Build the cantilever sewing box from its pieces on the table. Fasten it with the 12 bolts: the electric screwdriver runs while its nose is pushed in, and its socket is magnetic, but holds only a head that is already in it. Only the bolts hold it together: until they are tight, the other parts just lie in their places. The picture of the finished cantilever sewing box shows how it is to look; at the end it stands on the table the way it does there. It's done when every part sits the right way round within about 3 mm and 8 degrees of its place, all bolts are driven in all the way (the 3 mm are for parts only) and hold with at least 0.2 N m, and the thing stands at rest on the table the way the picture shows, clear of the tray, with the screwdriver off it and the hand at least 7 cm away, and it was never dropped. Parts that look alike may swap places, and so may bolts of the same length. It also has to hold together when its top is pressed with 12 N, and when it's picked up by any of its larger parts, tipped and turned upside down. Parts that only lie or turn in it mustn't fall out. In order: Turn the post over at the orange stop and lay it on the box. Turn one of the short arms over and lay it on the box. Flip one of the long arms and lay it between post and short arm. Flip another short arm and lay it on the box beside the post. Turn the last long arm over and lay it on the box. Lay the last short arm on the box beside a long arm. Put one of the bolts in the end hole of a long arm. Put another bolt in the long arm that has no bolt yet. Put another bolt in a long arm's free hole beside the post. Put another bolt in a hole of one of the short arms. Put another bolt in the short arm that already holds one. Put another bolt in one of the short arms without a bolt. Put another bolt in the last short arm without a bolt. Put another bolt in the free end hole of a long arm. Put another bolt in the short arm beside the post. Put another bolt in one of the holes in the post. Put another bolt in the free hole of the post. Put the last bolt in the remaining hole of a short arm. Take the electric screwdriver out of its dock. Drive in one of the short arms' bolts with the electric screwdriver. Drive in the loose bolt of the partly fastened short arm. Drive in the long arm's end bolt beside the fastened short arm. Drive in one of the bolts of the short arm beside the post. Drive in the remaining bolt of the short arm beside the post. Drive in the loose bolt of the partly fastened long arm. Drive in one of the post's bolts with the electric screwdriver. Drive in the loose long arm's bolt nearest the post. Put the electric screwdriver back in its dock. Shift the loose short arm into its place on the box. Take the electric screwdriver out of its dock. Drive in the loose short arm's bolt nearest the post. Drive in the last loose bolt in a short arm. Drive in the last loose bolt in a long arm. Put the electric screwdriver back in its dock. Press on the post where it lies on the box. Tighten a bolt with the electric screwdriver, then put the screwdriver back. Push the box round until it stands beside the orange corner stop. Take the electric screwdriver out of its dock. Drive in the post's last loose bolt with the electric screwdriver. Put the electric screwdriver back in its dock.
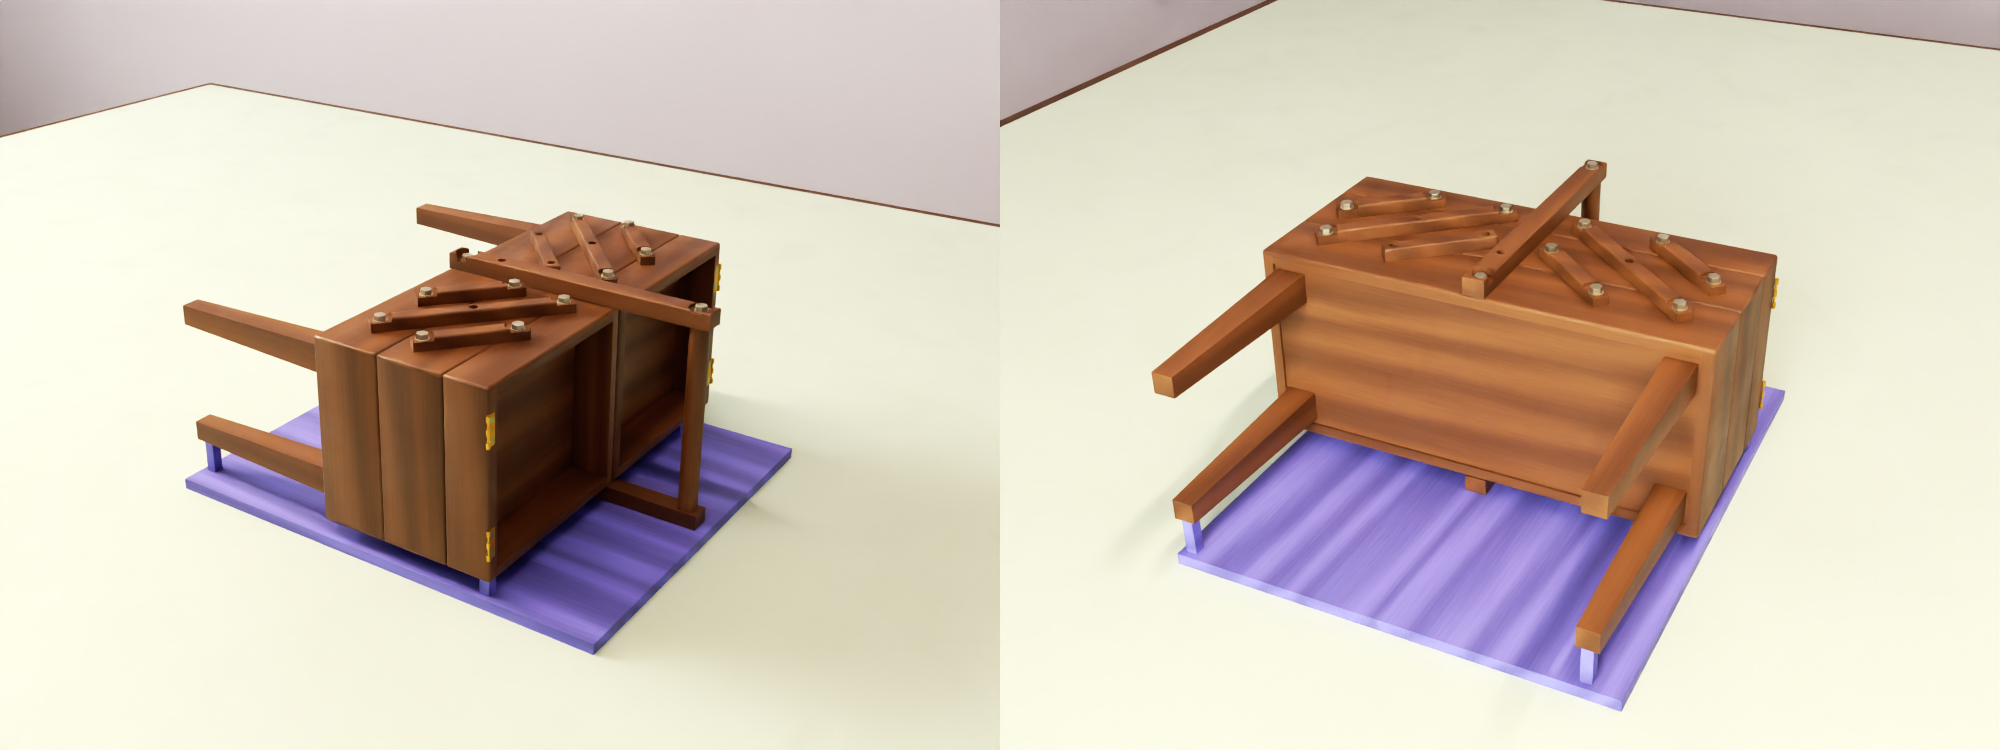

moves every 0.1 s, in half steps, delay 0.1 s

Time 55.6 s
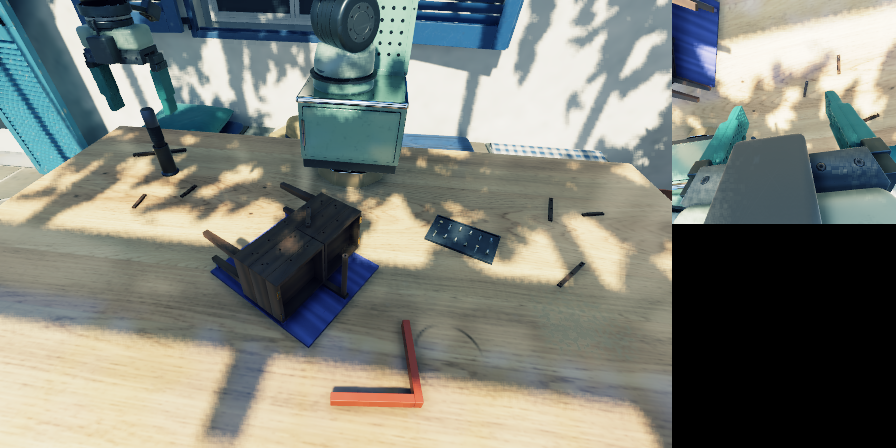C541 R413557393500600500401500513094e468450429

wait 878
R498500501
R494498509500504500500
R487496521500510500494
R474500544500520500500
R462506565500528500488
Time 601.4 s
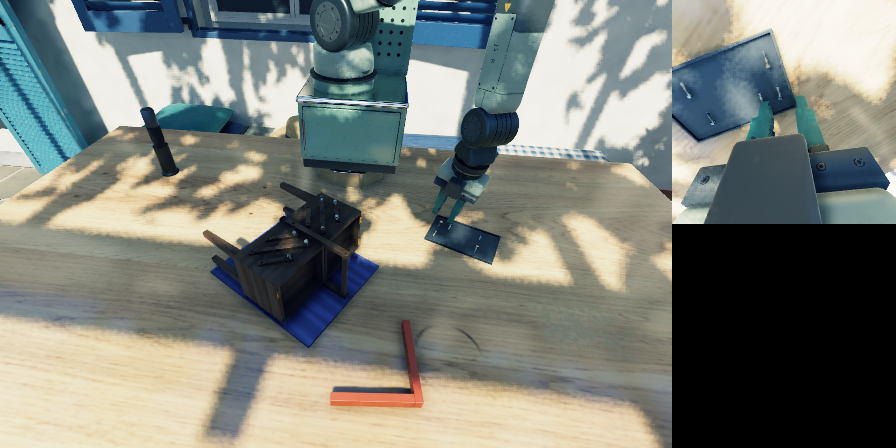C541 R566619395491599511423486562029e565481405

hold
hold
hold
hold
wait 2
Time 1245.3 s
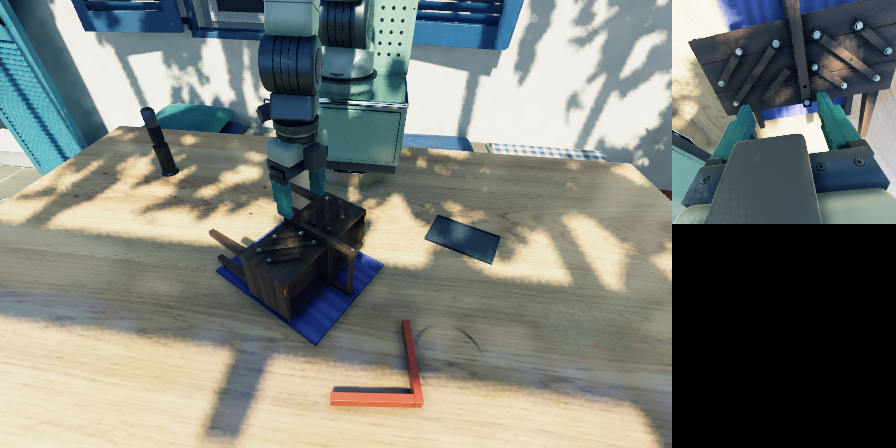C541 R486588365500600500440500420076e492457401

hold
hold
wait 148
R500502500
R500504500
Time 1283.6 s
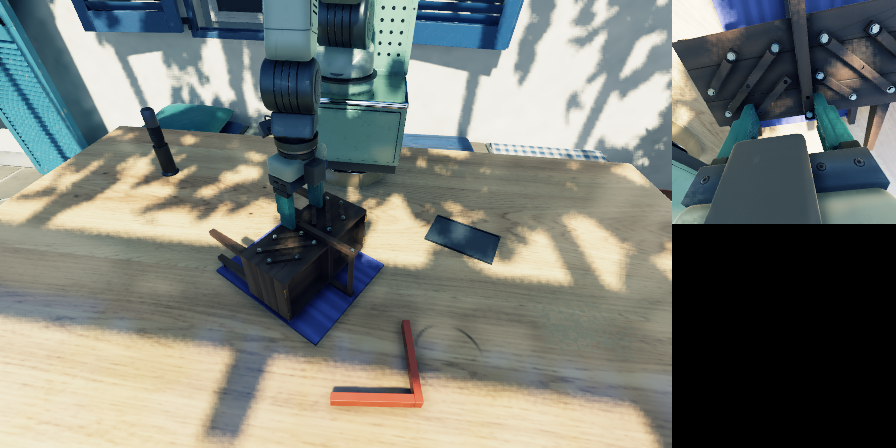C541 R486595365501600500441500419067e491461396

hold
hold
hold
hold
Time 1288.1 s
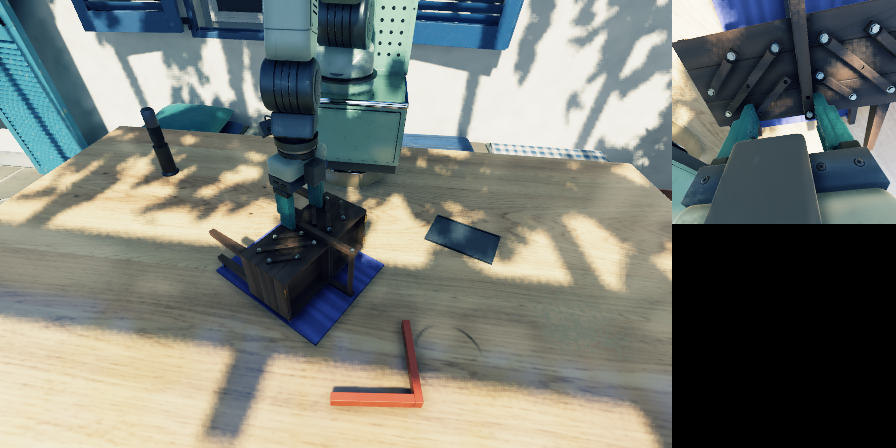C541 R486595365501600500441500419067e491461396

hold
hold
hold
hold
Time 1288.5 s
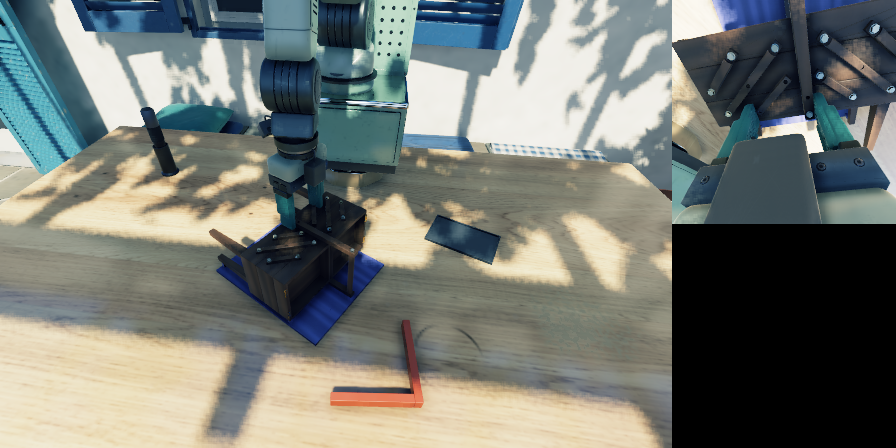C541 R486595365501600500441500419067e491461396

hold
hold
hold
hold
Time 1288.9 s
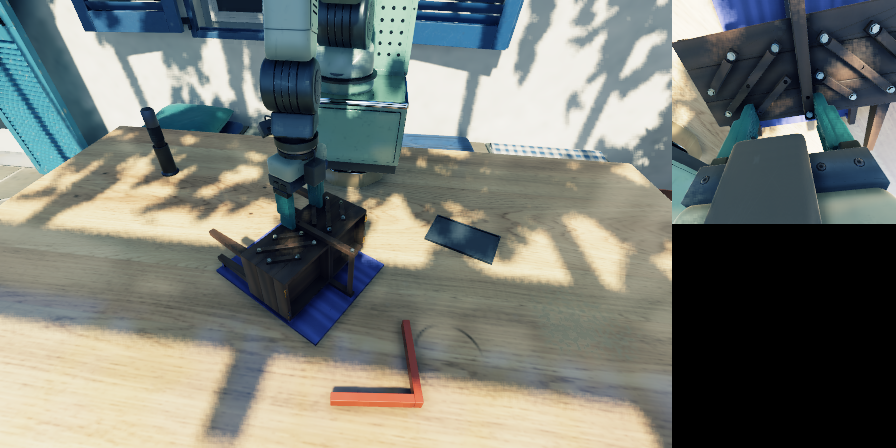C541 R486595365501600500441500419067e491461396

hold
hold
hold
hold
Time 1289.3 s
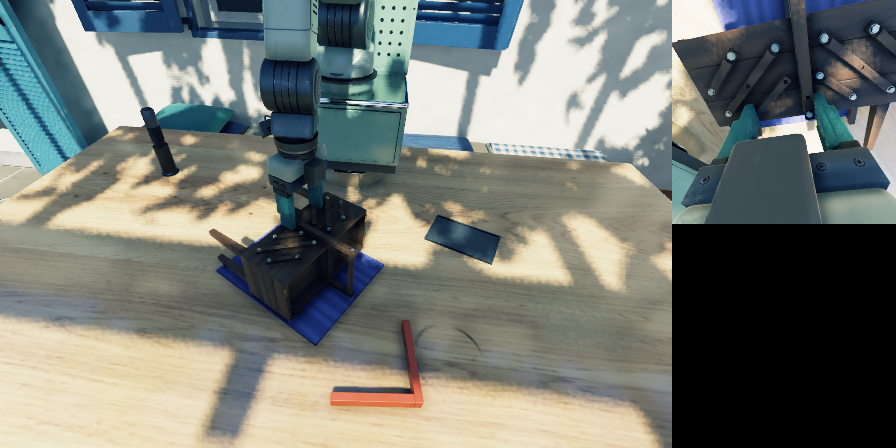C541 R486595365501600500441500419067e491461396

hold
hold
hold
hold
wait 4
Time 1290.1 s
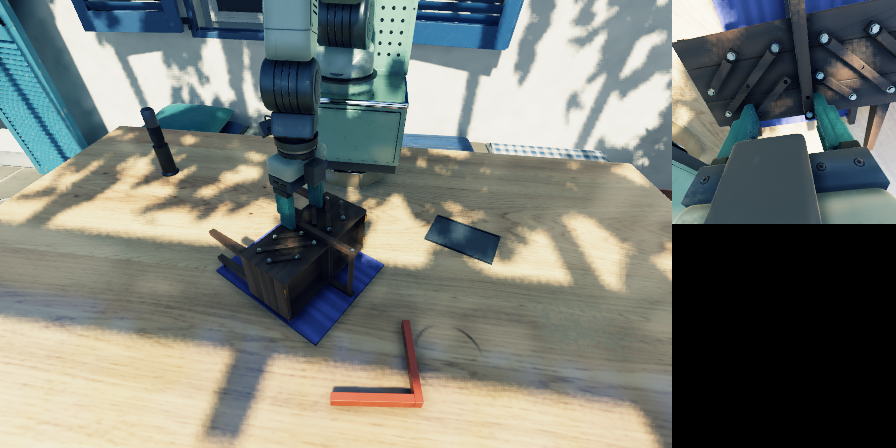C541 R486595365501600500441500419067e491461396

hold
hold
hold
hold
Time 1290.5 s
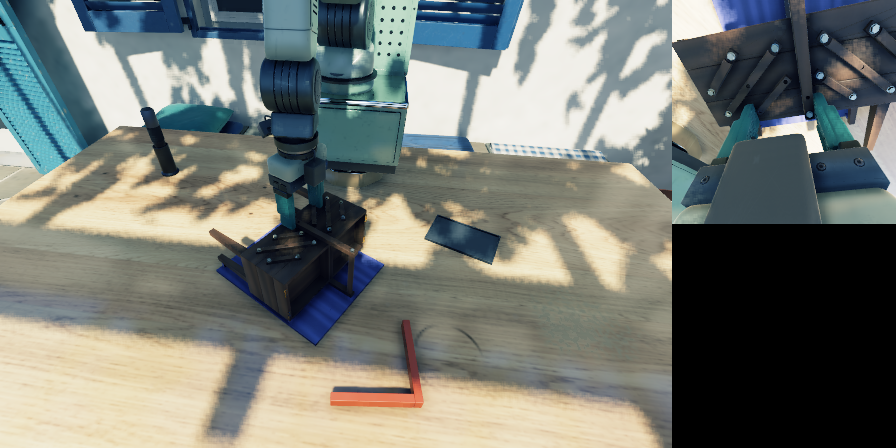C541 R486595365501600500441500419067e491461396

hold
hold
hold
hold
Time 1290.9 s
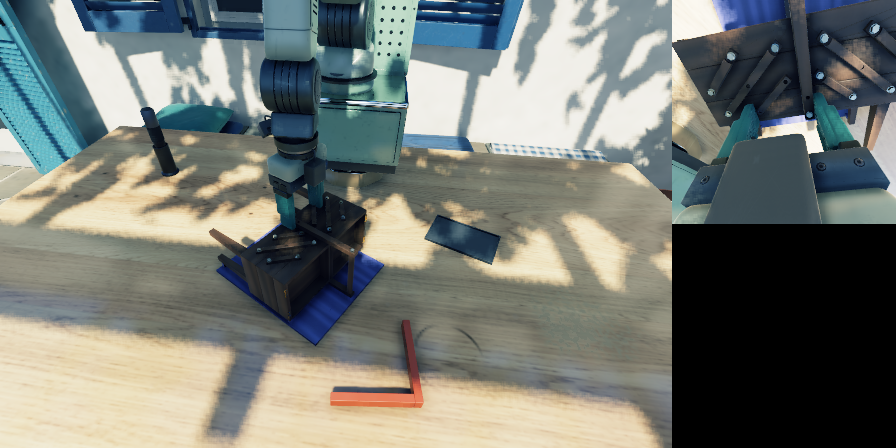C541 R486595365501600500441500419067e491461396

hold
hold
hold
hold
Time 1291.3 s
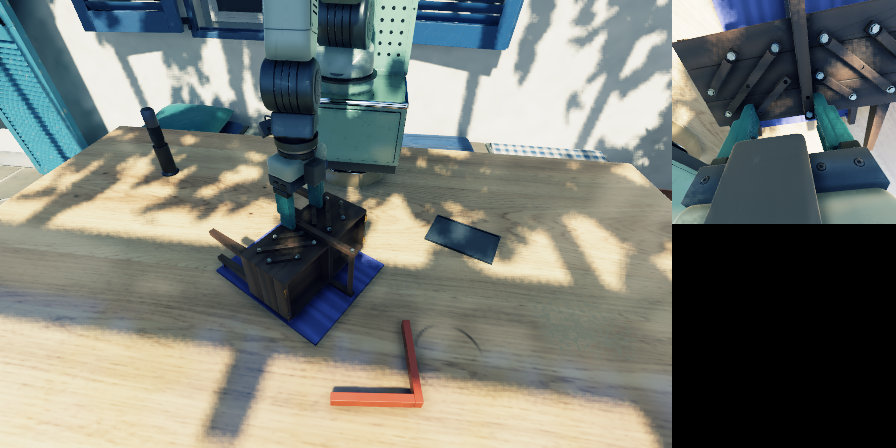C541 R486595365501600500441500419067e491461396

hold
hold
hold
hold
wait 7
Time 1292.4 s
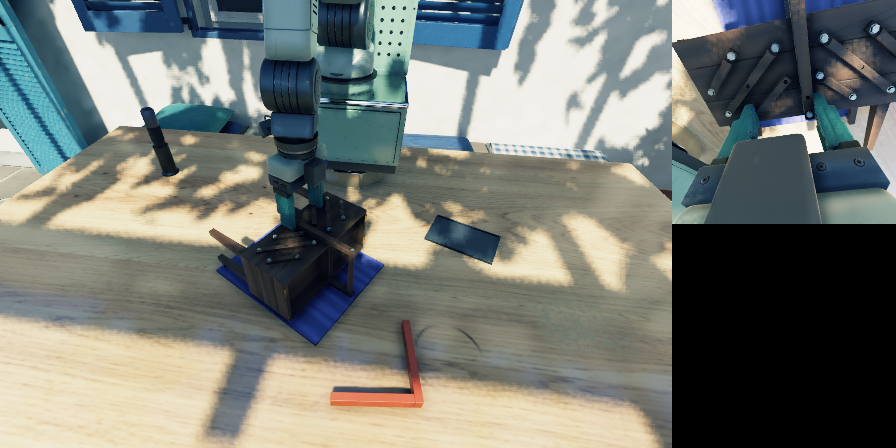C541 R486595365501600500441500419067e491461396

hold
hold
hold
hold
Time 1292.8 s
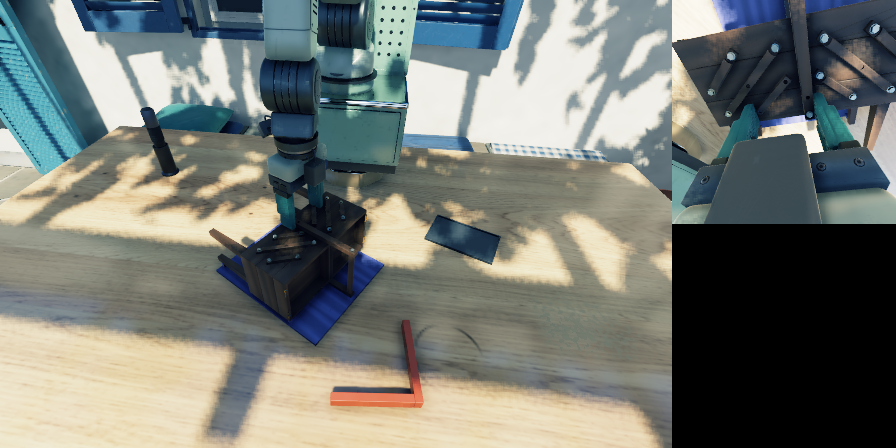C541 R486595365501600500441500419067e491461396

hold
hold
hold
hold
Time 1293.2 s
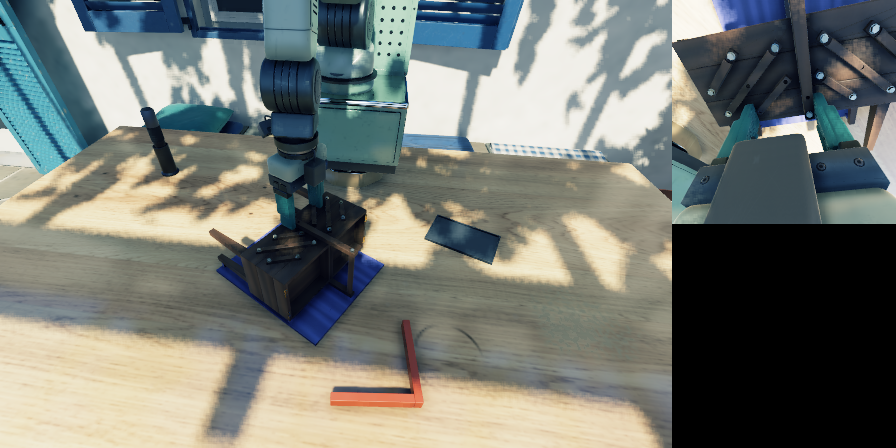C541 R486595365501600500441500419067e491461396

hold
hold
hold
hold
hold
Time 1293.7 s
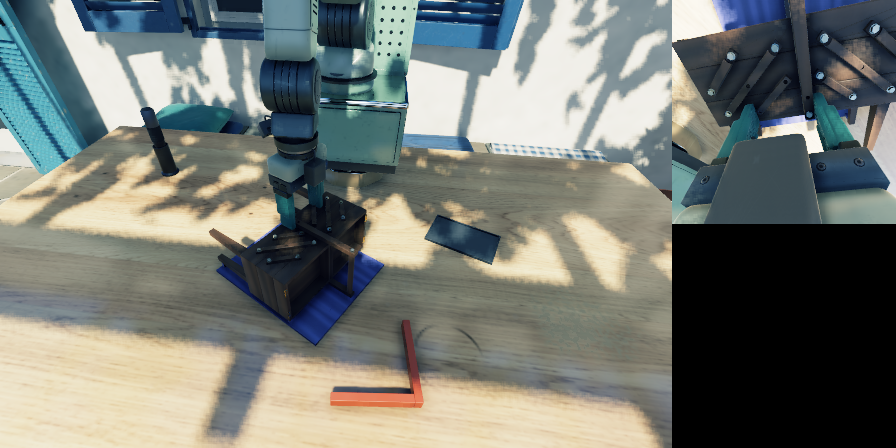C541 R486595365501600500441500419067e491461396

hold
hold
hold
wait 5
R500500500498502501514
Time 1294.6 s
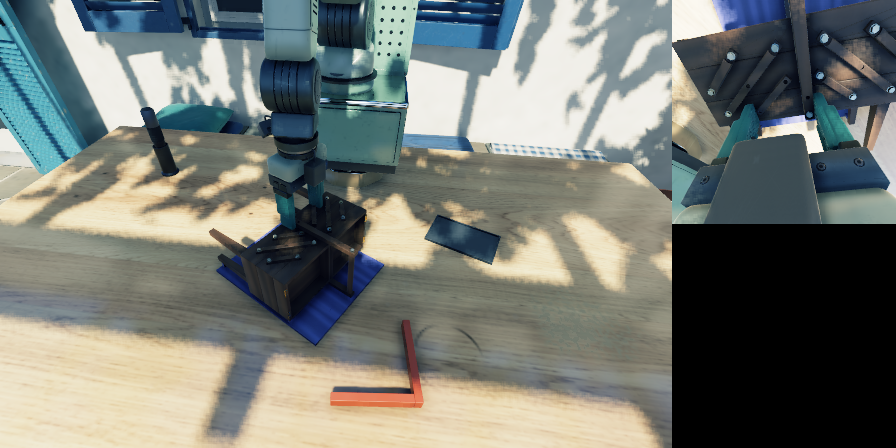C541 R486595365501600500441500419067e491461396

R500500500498502501506
hold
hold
hold
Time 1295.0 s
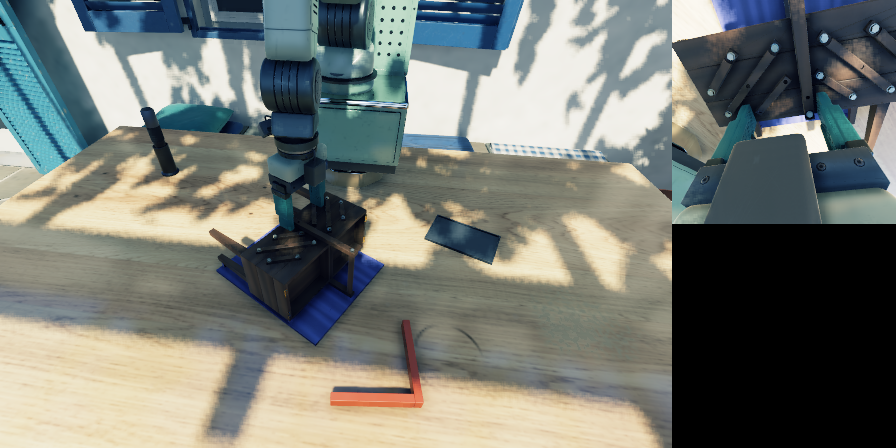C541 R486595365500600500441500419081e491461396

hold
hold
R500496500
R500492500
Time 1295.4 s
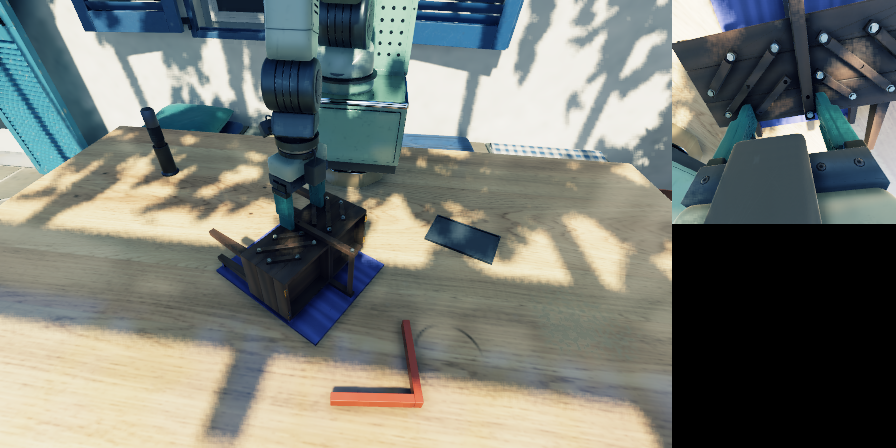C541 R486595365500600499440499420073e491461396

R500486500
R500484500502500499494
R498482497
R496484493500500500476
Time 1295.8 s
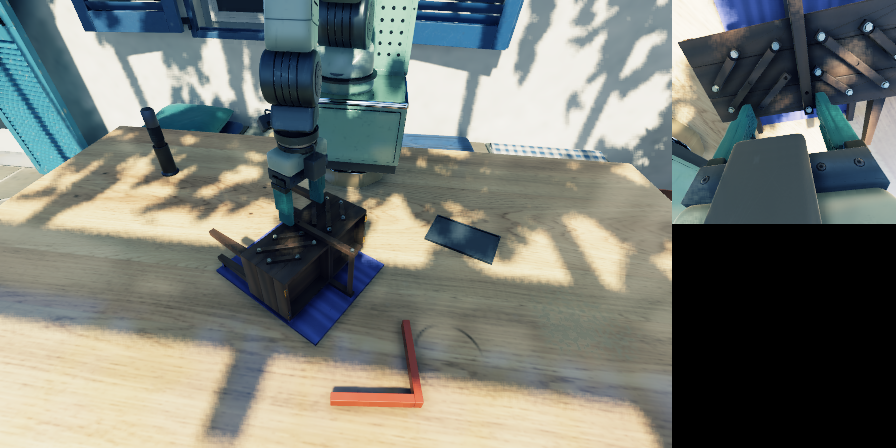C541 R486592365500600500440500420073e491459398

R492488488
R489494483501498502476
R487498480
R485500478500498500487e499508491
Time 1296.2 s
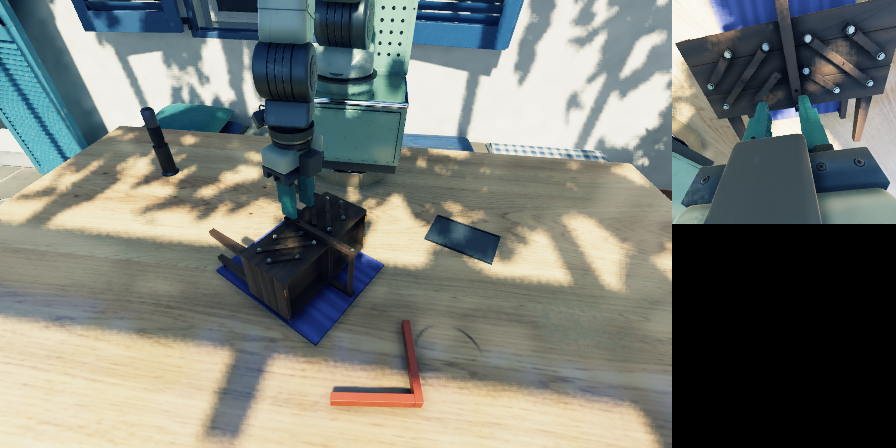C541 R484590362500600500441500419030e491458399

R489500483
R492500488500498500500
hold
hold
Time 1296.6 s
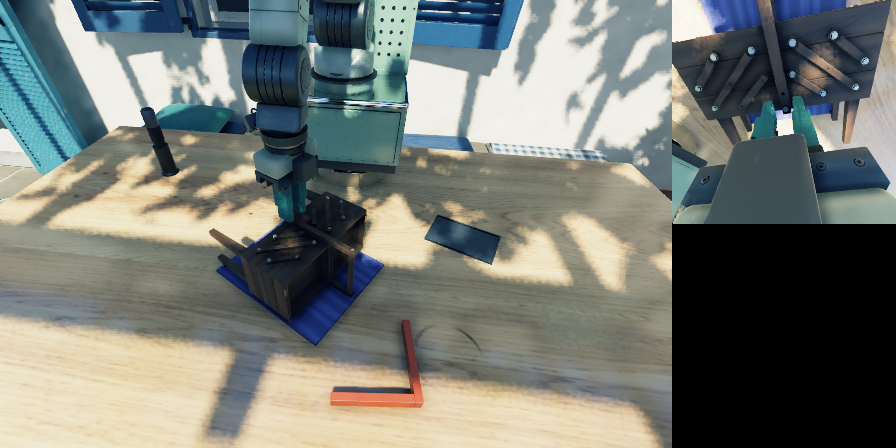C541 R482590359500600500442500419022e490460397

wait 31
R500502500
R500506500500500500503
R498510501
R498512501500500500496
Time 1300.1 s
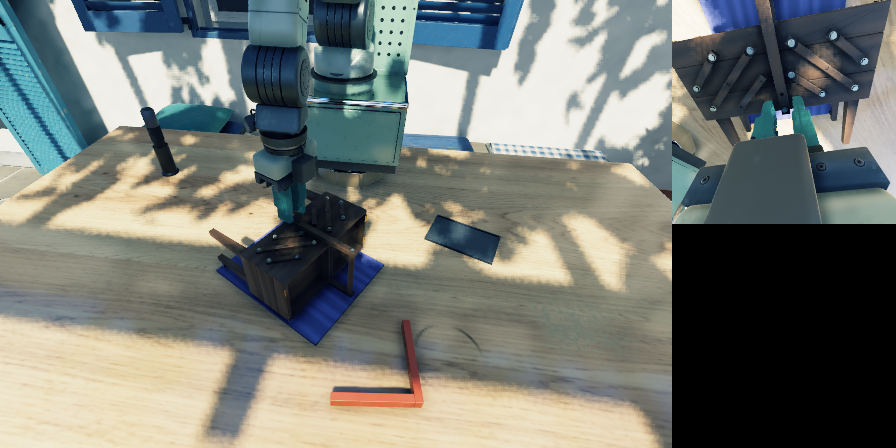C541 R482590359500600500442500419023e490460397

R500512500
R500512500
R500510500
R500508500
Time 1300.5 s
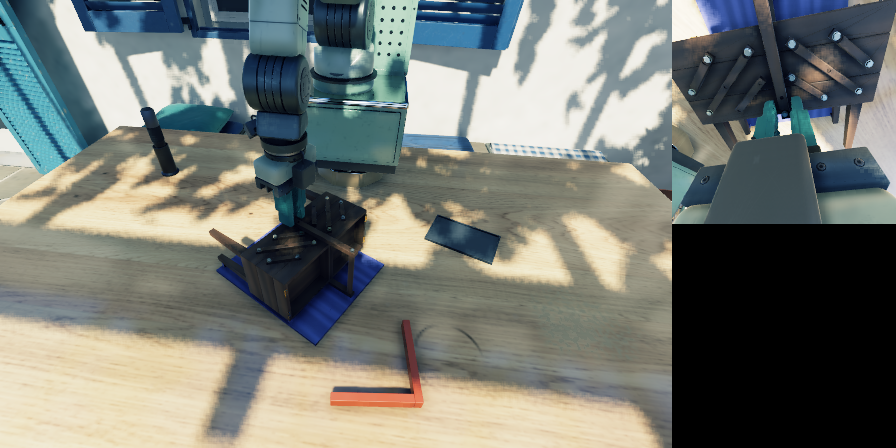C541 R482593359500600500442500418019e490461395

R500506500
R500506500
R500504500
hold
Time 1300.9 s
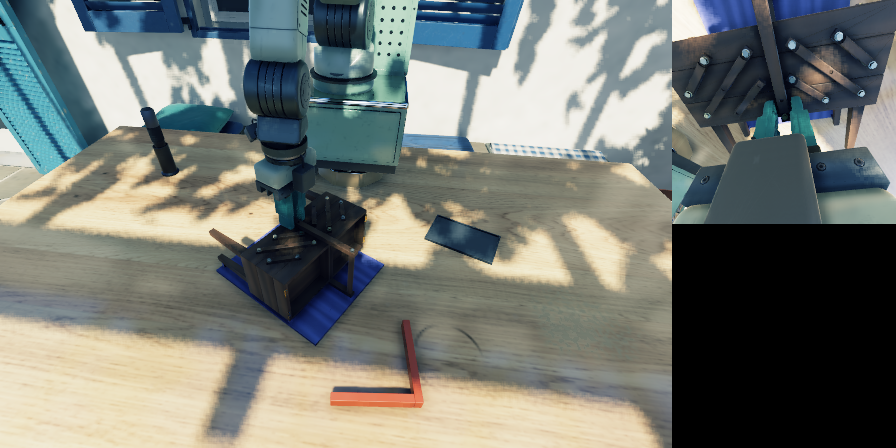C541 R482594359500600500442500419019e490462394

hold
R500500500498500501481
hold
R500500500500500500500
